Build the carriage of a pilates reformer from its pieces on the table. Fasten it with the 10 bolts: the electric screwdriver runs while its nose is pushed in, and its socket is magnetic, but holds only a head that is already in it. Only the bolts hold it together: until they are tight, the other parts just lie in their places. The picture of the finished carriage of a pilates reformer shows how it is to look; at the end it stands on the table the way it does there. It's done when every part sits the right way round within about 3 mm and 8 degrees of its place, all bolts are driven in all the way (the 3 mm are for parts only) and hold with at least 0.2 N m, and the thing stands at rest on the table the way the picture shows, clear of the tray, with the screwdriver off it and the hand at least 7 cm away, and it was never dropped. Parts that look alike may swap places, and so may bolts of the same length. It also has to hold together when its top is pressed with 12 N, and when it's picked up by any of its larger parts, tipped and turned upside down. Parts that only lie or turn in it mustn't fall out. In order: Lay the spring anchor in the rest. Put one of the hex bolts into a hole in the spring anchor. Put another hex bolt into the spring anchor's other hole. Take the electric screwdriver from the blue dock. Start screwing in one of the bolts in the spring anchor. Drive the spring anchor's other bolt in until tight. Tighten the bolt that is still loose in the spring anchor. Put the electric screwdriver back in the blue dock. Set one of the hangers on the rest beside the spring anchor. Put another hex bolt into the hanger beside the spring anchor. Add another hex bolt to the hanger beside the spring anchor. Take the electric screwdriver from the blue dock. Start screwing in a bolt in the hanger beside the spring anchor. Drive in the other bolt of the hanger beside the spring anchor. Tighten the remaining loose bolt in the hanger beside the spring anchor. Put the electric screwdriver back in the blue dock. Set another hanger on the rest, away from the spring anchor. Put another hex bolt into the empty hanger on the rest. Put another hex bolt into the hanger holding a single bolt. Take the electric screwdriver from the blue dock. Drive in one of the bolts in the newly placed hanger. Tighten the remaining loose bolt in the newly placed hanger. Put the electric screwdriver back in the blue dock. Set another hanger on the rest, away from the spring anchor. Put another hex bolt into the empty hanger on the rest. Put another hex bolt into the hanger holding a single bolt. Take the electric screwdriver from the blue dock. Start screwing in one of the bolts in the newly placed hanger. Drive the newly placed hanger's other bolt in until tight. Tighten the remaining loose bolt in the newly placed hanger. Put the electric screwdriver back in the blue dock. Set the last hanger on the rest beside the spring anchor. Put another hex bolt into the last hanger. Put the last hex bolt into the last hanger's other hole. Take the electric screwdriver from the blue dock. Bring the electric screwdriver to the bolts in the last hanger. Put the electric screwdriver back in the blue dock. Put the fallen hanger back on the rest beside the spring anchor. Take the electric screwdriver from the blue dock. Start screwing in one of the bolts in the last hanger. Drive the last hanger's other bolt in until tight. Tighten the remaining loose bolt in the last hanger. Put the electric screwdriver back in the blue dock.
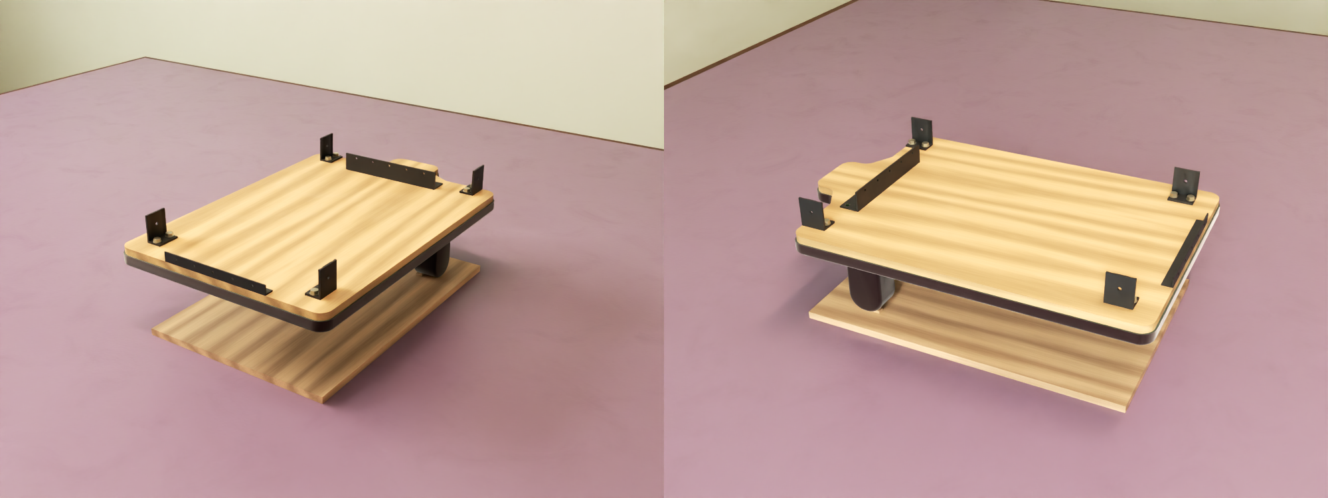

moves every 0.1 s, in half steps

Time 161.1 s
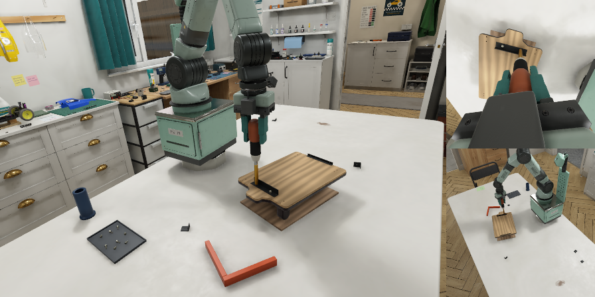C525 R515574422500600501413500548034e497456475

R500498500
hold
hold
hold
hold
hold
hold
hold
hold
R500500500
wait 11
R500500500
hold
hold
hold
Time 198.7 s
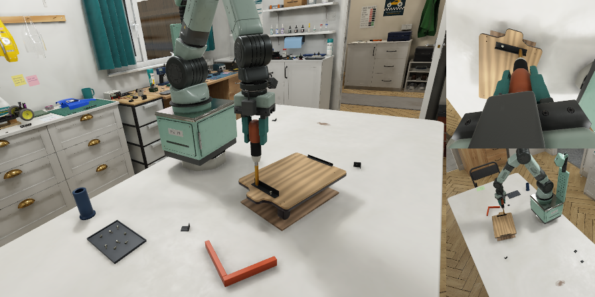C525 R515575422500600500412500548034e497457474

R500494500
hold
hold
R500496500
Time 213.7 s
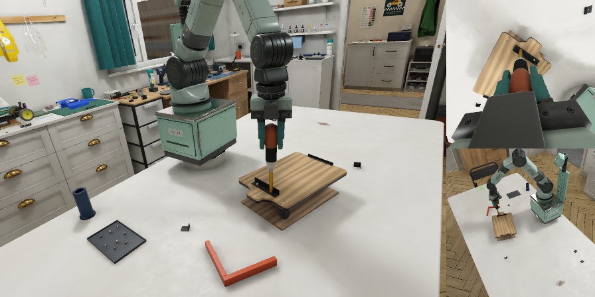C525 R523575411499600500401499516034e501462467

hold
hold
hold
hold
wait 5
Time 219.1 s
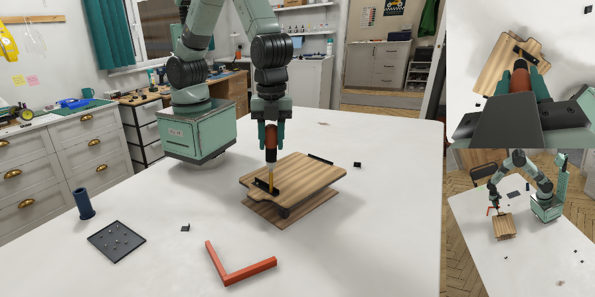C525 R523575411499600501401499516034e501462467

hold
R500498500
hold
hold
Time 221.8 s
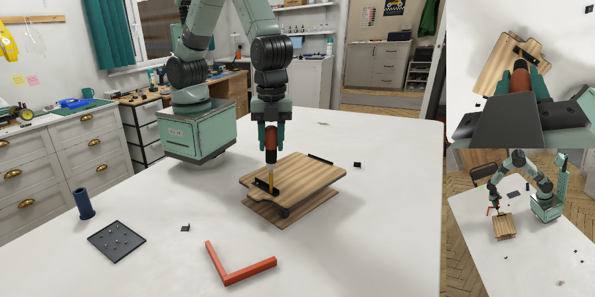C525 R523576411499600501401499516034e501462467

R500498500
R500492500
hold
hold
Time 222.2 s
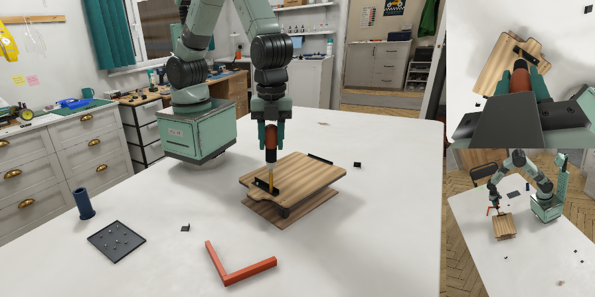C525 R523575411499600501401499516034e501462467

hold
hold
hold
hold
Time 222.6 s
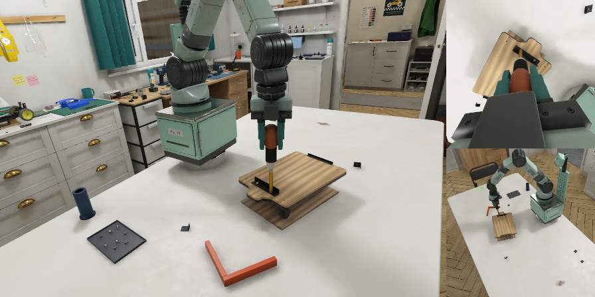C525 R523575411499600501401499516034e501462467

hold
hold
hold
hold
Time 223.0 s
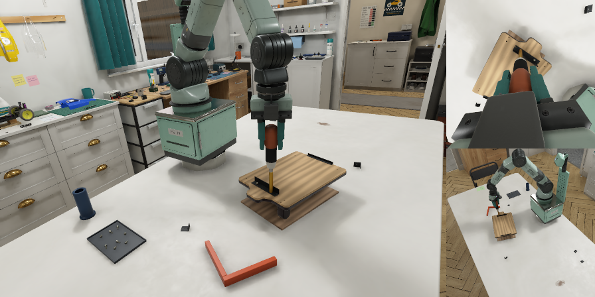C525 R523575411499600501401499516034e501462467

hold
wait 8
R500500500
R500508500
R500514500
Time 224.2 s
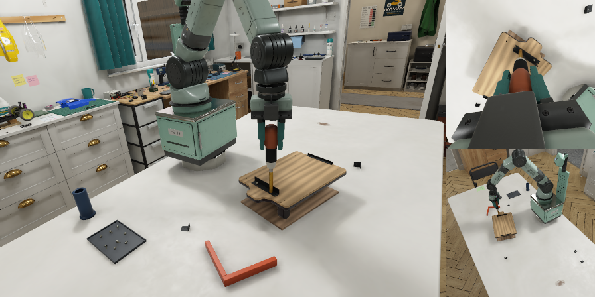C525 R523575411499600501401499516034e501462467

hold
hold
hold
hold
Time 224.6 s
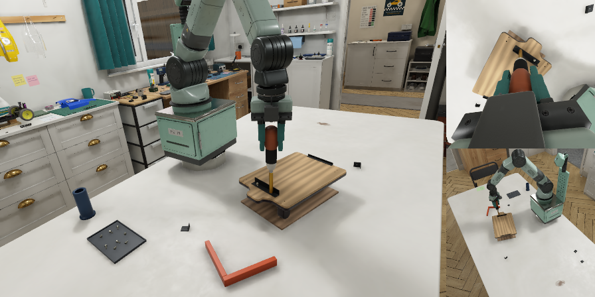C525 R523576411499600501401499516034e501462467

hold
hold
R498498500
R500492500
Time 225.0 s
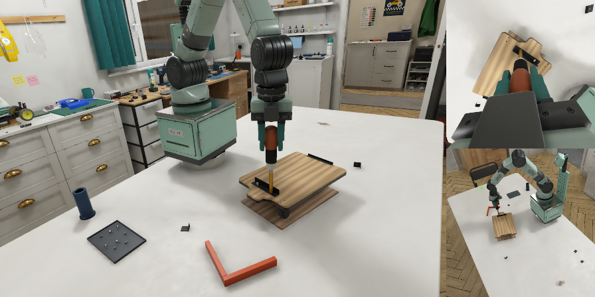C525 R523575411499600501401499516034e501462467

hold
R500498500
hold
hold
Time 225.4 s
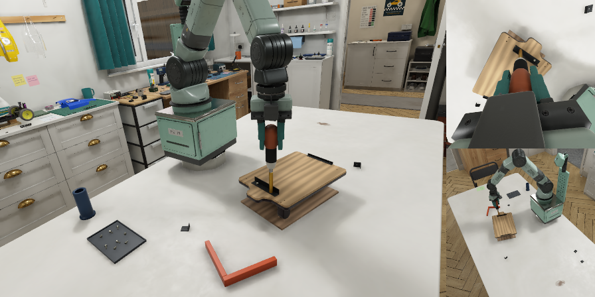C525 R523575411499600501401499516034e501462467

hold
hold
hold
hold
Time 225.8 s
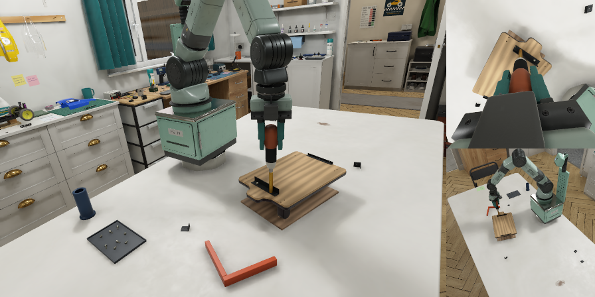C525 R523575411499600501401499516034e501462467

hold
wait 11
R500502500
R500510500
R500512500
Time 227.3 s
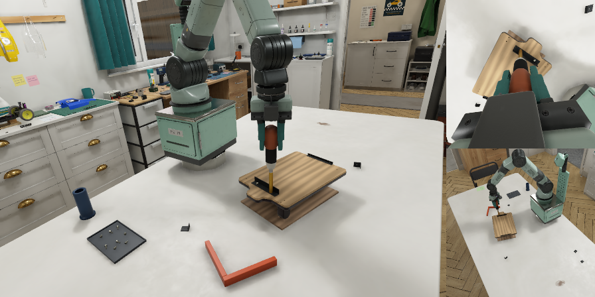C525 R523576411499600501401499516034e501462467

R500508500
R500502500
R500496500
R500494500
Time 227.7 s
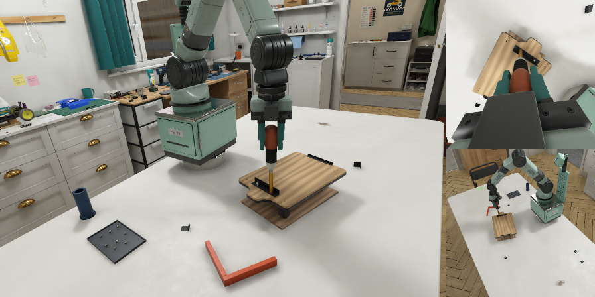C525 R523575411499600501401499516034e501462467

hold
hold
hold
hold
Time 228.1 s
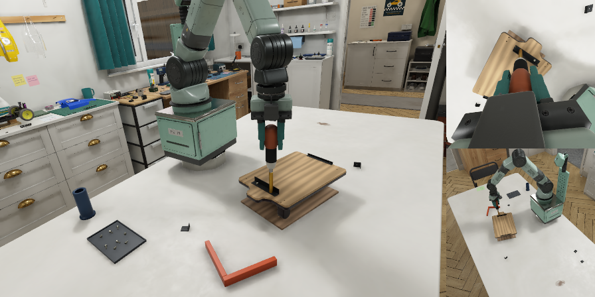C525 R523575412499600501401499516034e501462467

hold
hold
hold
hold
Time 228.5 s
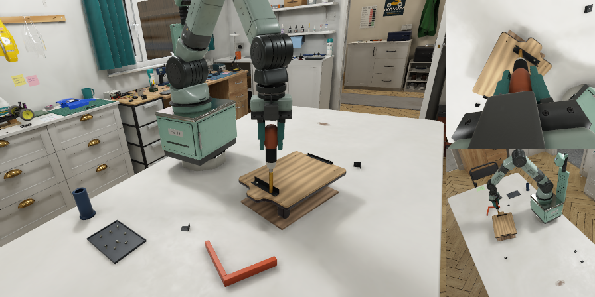C525 R523575412499600501401499516034e501462467

hold
R500498500498500500500
hold
hold
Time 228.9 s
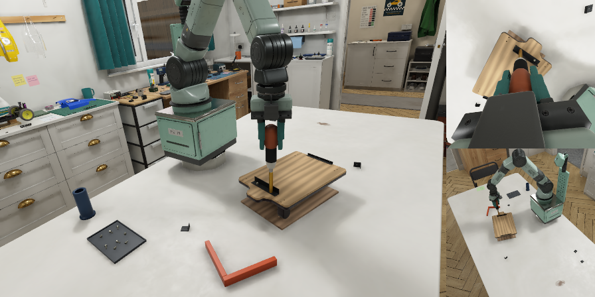C525 R523575412499600500401499516034e501462467

hold
hold
hold
hold
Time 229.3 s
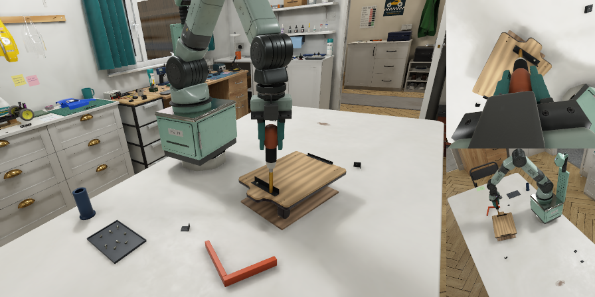C525 R523575412499600500401499516034e501462467

hold
R500502500
R500510500
R500512500
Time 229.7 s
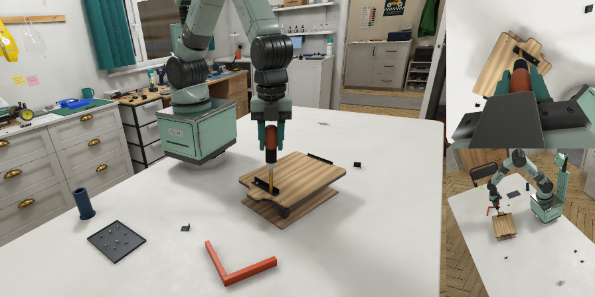C525 R524576412499600500401499516034e501462467

R500508500
R500502500
R500496500
R498494500
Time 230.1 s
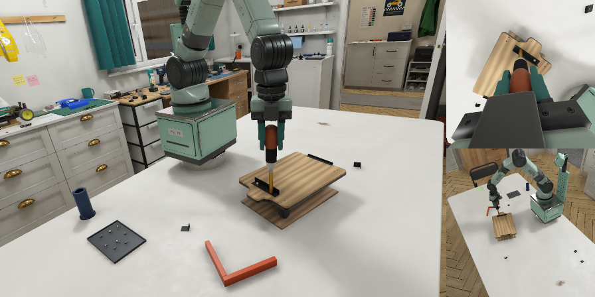C525 R524575412499600500401499516034e501462467

hold
hold
hold
hold
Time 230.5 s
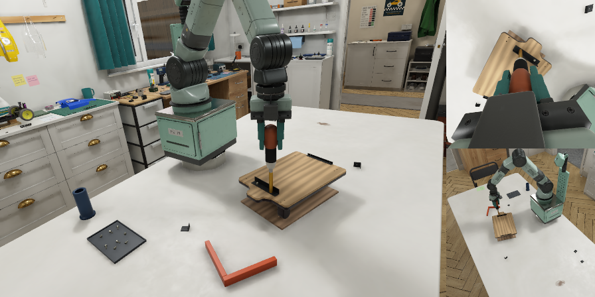C525 R523575412500600500401500516034e501462467

hold
hold
hold
hold
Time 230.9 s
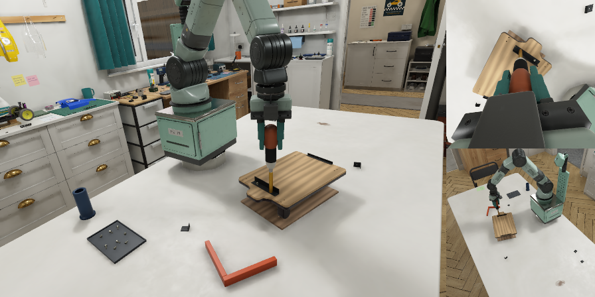C525 R523575412500600500401500516034e501462467

hold
hold
hold
hold
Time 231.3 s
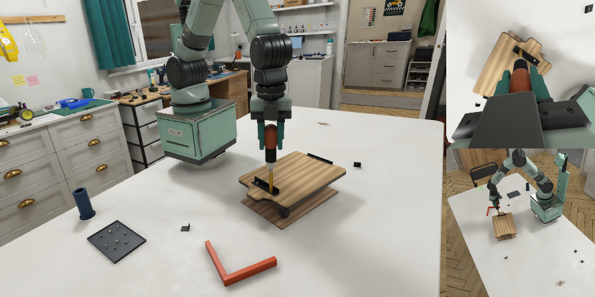C525 R523575412500600500401500516034e501462467

hold
hold
hold
hold
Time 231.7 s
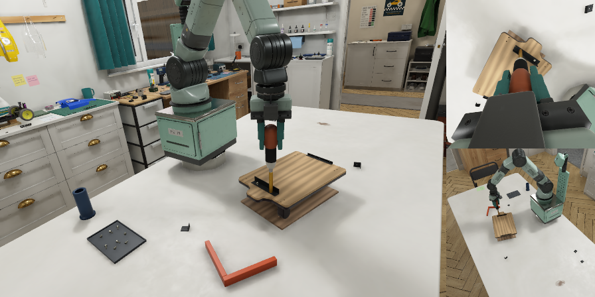C525 R523575412500600500401500516034e501462467

hold
hold
R500506500
R500512500
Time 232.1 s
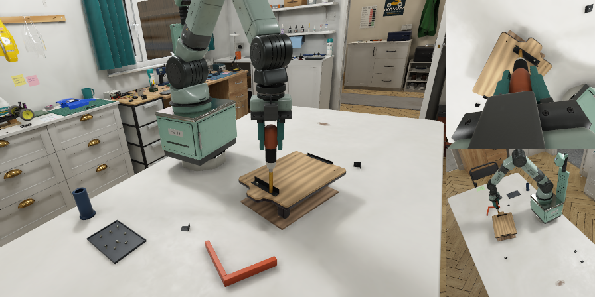C525 R523576412500600500401499516034e501462467

hold
R500504500
R500498500
R500496500
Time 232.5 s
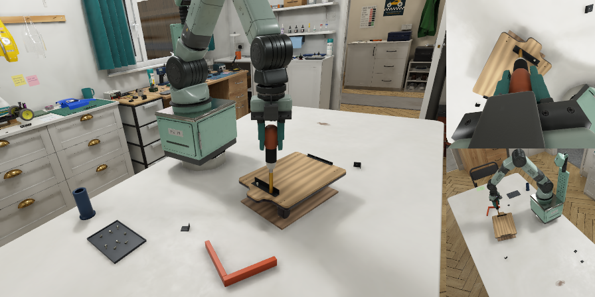C525 R523575412499600500401499516034e501462467

R500496500
hold
hold
hold
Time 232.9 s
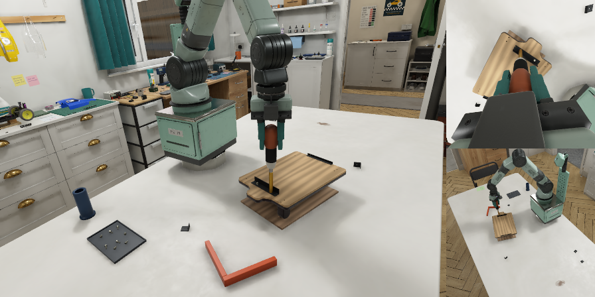C525 R523575412499600500401499516034e501462468

hold
hold
hold
hold
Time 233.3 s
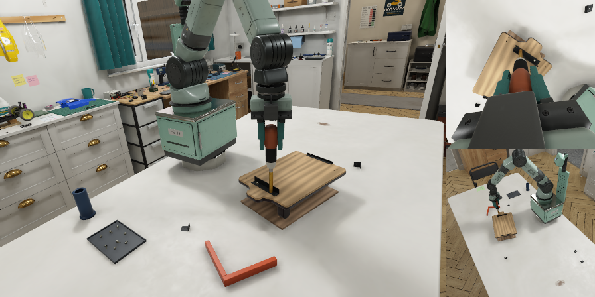C525 R523575412499600500401499516034e501462468

hold
hold
hold
hold
